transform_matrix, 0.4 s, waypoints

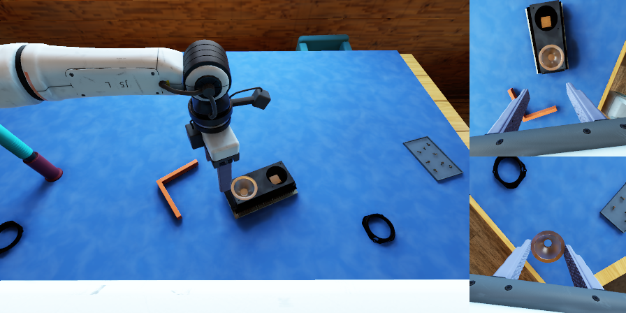R 297 -571 100, 1 0 -100, 72 -69 0, 69. L 405 38 152, -1 0 -100, -92 -39 1, 77. Base. Head 0 56. Camera 141 0 599, 56 0 -83, 0 -100 0
right matrix: 0.692 0.722 0.006 0.297 0.722 -0.692 0.000 -0.571 0.004 0.004 -1.000 0.100; gripper: 0.069
left matrix: 0.389 -0.921 -0.007 0.405 -0.921 -0.389 0.004 0.038 -0.006 0.005 -1.000 0.152; gripper: 0.077
base: 0.000 0.000 0.000
head: -0.002 0.977

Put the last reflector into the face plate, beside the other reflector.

right matrix: 0.477 0.879 0.001 0.332 0.879 -0.477 0.004 -0.468 0.003 -0.001 -1.000 0.133; gripper: 0.067
left matrix: 0.389 -0.921 -0.011 0.387 -0.921 -0.389 0.009 0.171 -0.012 0.007 -1.000 0.148
